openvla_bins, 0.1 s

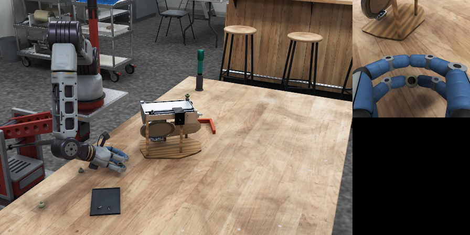R -194 163 1588, 71 24 67, 58 34 -74, 0, tips 18 -8 130, 18 4 130, -18 16 130, -18 -16 130. Base. Camera 825, 2 -92 -40

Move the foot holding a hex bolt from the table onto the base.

128 126 127 128 128 128 0 128 128 128 128 128 128 128 128 128 128 128 128 128 128 128
